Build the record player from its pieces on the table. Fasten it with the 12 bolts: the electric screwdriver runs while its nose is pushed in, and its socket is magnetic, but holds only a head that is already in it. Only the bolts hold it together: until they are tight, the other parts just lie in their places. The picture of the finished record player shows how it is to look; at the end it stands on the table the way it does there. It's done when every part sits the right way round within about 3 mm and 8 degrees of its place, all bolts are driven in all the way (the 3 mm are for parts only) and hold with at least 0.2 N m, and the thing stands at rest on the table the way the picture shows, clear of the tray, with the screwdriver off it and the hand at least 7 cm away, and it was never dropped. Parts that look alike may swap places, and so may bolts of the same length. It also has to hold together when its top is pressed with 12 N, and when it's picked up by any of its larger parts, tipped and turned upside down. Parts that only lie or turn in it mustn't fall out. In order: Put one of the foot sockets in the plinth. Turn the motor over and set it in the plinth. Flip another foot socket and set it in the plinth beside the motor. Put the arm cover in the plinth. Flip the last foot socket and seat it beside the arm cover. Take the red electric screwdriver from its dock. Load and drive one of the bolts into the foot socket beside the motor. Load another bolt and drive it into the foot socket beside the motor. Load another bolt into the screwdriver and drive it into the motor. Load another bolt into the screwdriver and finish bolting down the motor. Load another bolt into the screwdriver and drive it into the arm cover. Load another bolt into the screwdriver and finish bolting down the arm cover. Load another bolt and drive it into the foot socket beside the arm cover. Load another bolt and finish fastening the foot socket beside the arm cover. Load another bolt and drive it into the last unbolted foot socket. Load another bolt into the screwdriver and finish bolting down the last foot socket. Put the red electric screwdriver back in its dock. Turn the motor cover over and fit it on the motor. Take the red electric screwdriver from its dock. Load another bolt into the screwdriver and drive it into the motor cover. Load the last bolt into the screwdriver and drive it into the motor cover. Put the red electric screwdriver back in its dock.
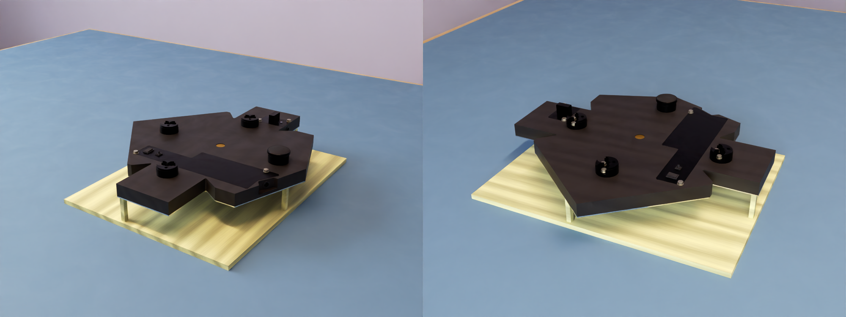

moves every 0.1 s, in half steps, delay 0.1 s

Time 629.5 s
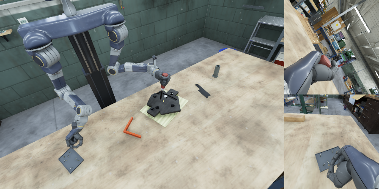C543 R379684345521584450404509475000t518538606i519551608m507545563r490543556l478541551e335642430 L510632410473484405405489529000t536437602i520466572m505467572r491470566l479471564e424642486

R545488520483470492500 L458490407503524520500
R556494520485472494500 L462490409501524520500
R566498521487474496500 L467488412501524522500
R570500522489478496500 L468488410503522522500i502490485
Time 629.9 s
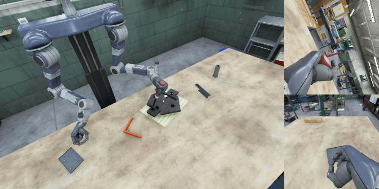C543 R391682349537576447413509452000t518539606i519551608m507545563r490543556l478541551e330640429 L501629390459479411415475546000t536437602i519466572m505467572r491470566l479471564e433644484

R570502522489478496500 L468488404503522522500
R568502520489478496500i501496498 L466490406503524520500
R568500520489478496500 L465492410503524520500
R566500523489476496500 L463492411503524522500
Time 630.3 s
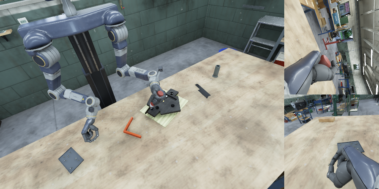C543 R407682353548571448422507438000t518539606i519551608m507545563r490543556l478541551e333642426 L494627369447472420430461560000t536437602i519466572m505467572r491470566l479471564e446647476

R568500524487476496500 L460490409503524522500
R568500522487478496500 L458488407503524520500
R570502522489478496500 L460486409503522520500
R570502520489478496500 L465486416503520520500
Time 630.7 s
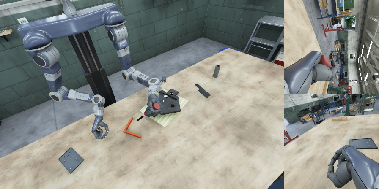C543 R423682358558565451434503425000t519539606i520551608m507545563r490543556l478541551e337644423 L484625348439463430449451571000t536437602i519466572m506467571r491470566l479471564e457646463

R570500520489476496500 L469488426503518518500r499487488
R563500519489478496500 L476492445502514512500m499488485
R555500516491482495500 L485496464501510508500
R542498514493486497500 L493496483
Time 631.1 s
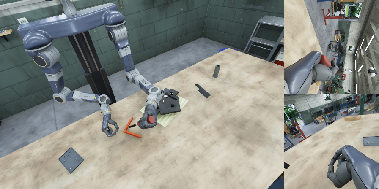C543 R438682362568559457447498415000t519539606i520551608m507545563r490543556l478541551e343645421 L478623334435456438465445576000t536437602i519466572m505467571r491470566l479471564e463643453

R526498512496490499500 L497496496
R511500508 L498498502502500500500
Lm500488486
hold
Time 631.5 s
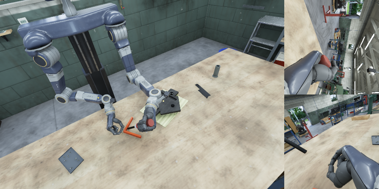C543 R444682364571557459453496412000t519539606i520551608m507545563r490543556l478541551e345646421 L478623332435455439467445576000t536437602i519466572m505467571r491470566l479471564e464642452

hold
hold
hold
hold
hold
hold
Lm501488485
hold
hold
hold
hold
Lm500489484
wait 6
Li503490486
hold
hold
hold
hold
Li502490485
hold
hold
hold
hold
R500496502 Lm500489483l499490483
R504490501500498498500
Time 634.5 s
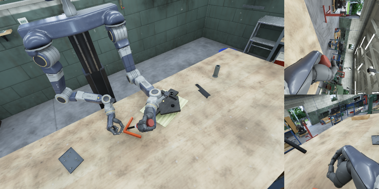C543 R444682364571557459452497412000t519539606i520551608m507545563r490543556l478541551e344645421 L478623332435455439467445576000t536437602i520466572m506466572r491470566l479471564e464642452

R510484499502498498500
R517472491504496497500
R526460486503494495500
R532456485505494493500 Lm500488485
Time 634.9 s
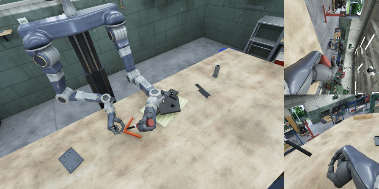C543 R448676362574557463455500411000t519539606i520551608m507545563r490543556l478541551e346646421 L478623332435455439467445576000t536437602i520466572m506467571r491470566l478471564e464642452

R534458487505496493500 Li501490485l500490483
R529464490503498495500
R519474493502498498500
R510484497
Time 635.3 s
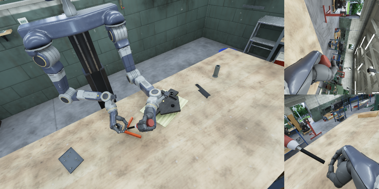C543 R454669360576555466457504410000t519539606i520551608m507545563r490543556l478541551e352647421 L478623332435455439467445576000t536437602i519466572m506467571r491470566l478471564e464642452

R502492500 Li502490485m500488486r499487488
hold
R498498500
hold
hold
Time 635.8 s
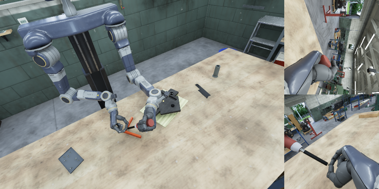C543 R455668359576555466457504410000t519539606i520551608m507545563r490543556l478541551e352647421 L478623332435455439467445576000t536437602i519466572m506467571r491470566l478471564e464642452

hold
hold
hold
R498498502
Rt501505497
Lm500487486
hold
Lm500487487
hold
Ll500490483
hold
hold
Lm500489485
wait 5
Lm500489484
hold
hold
hold
R500500500502498500500
hold
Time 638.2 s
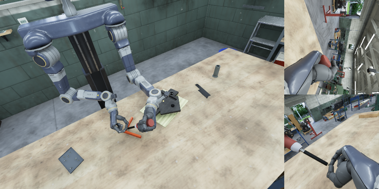C543 R455668359577555467458504410000t519539606i520551608m507545563r490543556l478541551e352647421 L478623332435455439467445576000t536437602i519466572m505466572r491470566l479471564e464642452

R500498500502500502500
hold
Lm500489484
Li503490485
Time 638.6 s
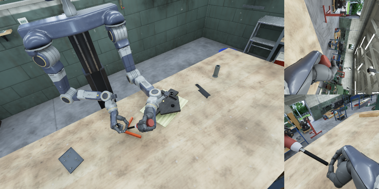C543 R455668359576556468458505409000t519539606i520551608m507545563r490543556l478541551e353647421 L478623332435455439467445576000t536437602i520466572m505467571r491470566l479471564e464642452

hold
hold
hold
Li502490485m500489484
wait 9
R500500502
Lm500488486
hold
hold
Li501490484
hold
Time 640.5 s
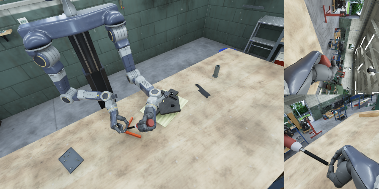C543 R455668359576556468458505409000t519539606i520551608m507545563r490543556l478541551e353647421 L478623332435455439467445576000t536437602i519466572m505466572r491470566l479471564e464642452

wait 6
Lm500487487r498487488
Li502490485
hold
hold
hold
R500498500
R502496500
R504494499 Lm500489485r499487488
R502494500
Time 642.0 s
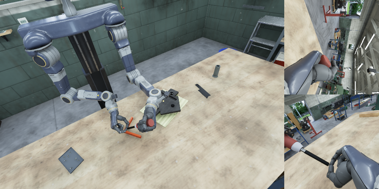C543 R456668359576556468458505409000t519539606i520551608m507545563r490543556l478541551e354647421 L478623332435455439467445576000t536437602i519466572m505466572r491470566l479471564e464642452

hold
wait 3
Lm501489484
hold
hold
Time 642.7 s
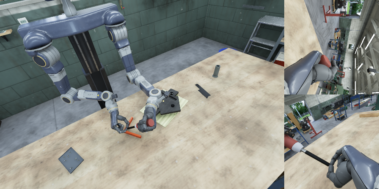C543 R456668359576556468458505409000t519539606i520551608m507545563r490543556l478541551e354647421 L478623332435455439467445576000t536437602i519466572m506467571r491470566l479471564e464642452

hold
Lm500488485
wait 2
R498500502 Li503490485
R496502503 Lm500488486
R495504505
R495506505
R494506503
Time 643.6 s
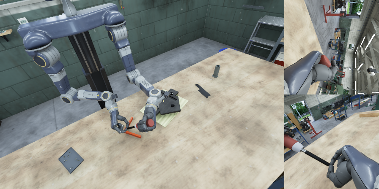C543 R456668359576556468458505409000t519538606i520551608m507545563r490543556l478541551e353647421 L478623332435455439467445576000t536437602i520466572m506467571r491470566l479471564e464642452

hold
Li502490484
hold
Lm499488486
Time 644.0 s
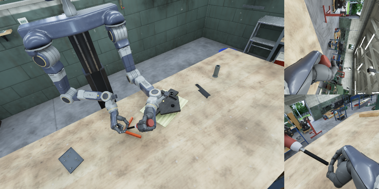C543 R455669359576556468458505409000t519538606i520551608m507545563r490543556l478541551e353647421 L478623332435455439467445576000t536437602i520466572m505467571r491470566l479471564e464642452

hold
hold
hold
Lm500487487
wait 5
Li501490485
hold
hold
Lm500489485
hold
hold
hold
Li502490485
Ll500490482
Lm501489484
hold
hold
hold
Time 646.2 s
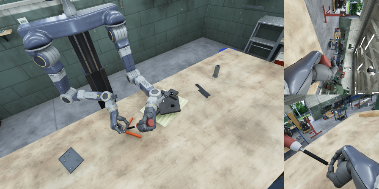C543 R455669359576556468458505409000t519538606i520551608m507545563r490543556l478541551e353647421 L478623332435455439467445576000t536437602i519466572m506467571r491470566l479471564e464642452

hold
R498500502t500504498i500498499 L498496500
Rt500501500i500499500
R496502503t500499500i500501500 L500496498m500488486
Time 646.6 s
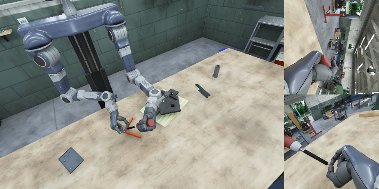C543 R455669359576556468458505409000t519538606i519551608m507545563r490543556l478541551e353647421 L478623332435455439467445576000t536437602i519466572m506467571r491470566l479471564e464642452

R494502503t500497500i500502500 L502496498
R495502505t500495500i500504500 L502494498
R489500508t499497500i499507500m500499504r500499502l500499502 L504492497
R484496513t499499500m500498507r500498506l500499503 L504490499
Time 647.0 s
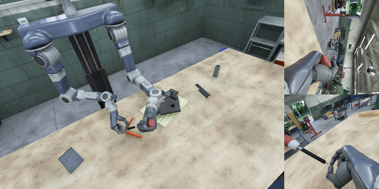C543 R454670360576556468458505409000t519535606i519555608m507545563r490543556l478541551e351647421 L479622331435455439467445576000t536437602i519466572m506467571r491470566l479471564e464642451

R477492522498496502500m500498508r500499504l500499503 L503492510499498496500
R474488530497490507500t499501500m499500506r500498504l501499505 L504492524499498492500
R482492545496482513500t499500500m499501505r500499505 L501496546496496486500l500490483
R497500559493472519500l500500503 L498498567493492481500m499487487
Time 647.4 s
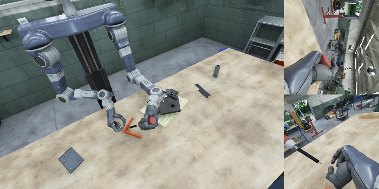C543 R450668366575560473465501406001t518535606i519559608m506543572r490540562l479540557e344645422 L480621336434457439462448577000t536437602i519466572m506467571r491470566l479471564e463643455

R516514570490462526500m500500502r500501503l500500502 L497504587491490477500
R534524578489456532500r500500502 L495506600490490473500
R544528582487454534500 L493508604490490471500
R544528580487454532500l500499501 L493510602488490471500
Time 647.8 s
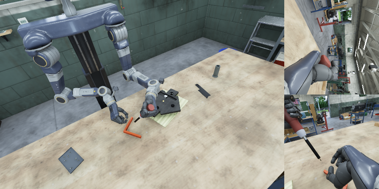C543 R456673383566574489497488401001t518535606i519559608m506543574r490540566l479540559e345646420 L479623357431466436447463576000t536437602i519466572m505467571r491470566l479471564e452647470

R539524573488458530500 L493510600488492471500
R531518560492464525500 L493510600487492470500m500488486
R521514543494474517500 L491512600487490470500
R512508527496484511500 L489512601488490471500i503490485
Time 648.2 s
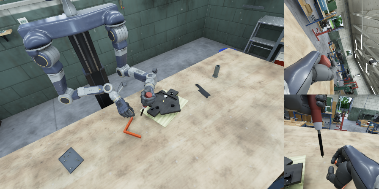C543 R463678397552585499526483405001t518535606i519559608m506543574r490540566l478539559e350646419 L478626379430476433435482574000t536437602i519466572m505466572r491470566l479471564e438645484

R504504514 L491512600490490471500
R499500504500498502500 L492514596490492471500
L492518582490494475500
L494524566491494481500i502490485
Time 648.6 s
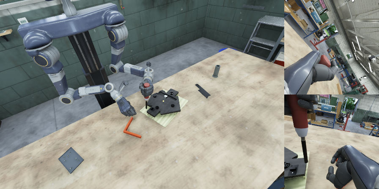C543 R463679399550587500530484406001t518535606i519559608m506543574r490540566l478539559e351646419 L476630399431485429428501569000t536437602i520466572m505466572r491470566l479471564e425641491

L497528545494496487500m501488486
L498528529497500492500
L498524514
L499516504r499487487
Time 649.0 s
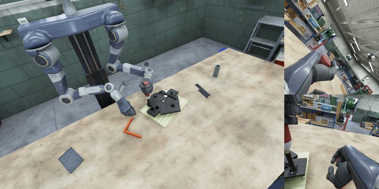C543 R463679399550587500530484406001t518535606i519559608m506543574r490540566l478539559e351646419 L476636406432487428427508568000t536437602i520466572m506466571r491470566l479471564e422639491

L498506500
L496500501500500498500m500488486
hold
hold
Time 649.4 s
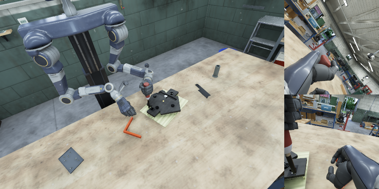C543 R463679399550587500530484406001t518535606i519559608m506543574r490540566l478539559e351646419 L476638406432487428427508568000t536437602i520466572m506467571r491470566l479471564e422639491

Lr499487488
hold
hold
hold
Li501490485
Lm499488486
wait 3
Lm500488487
hold
hold
Li502490485
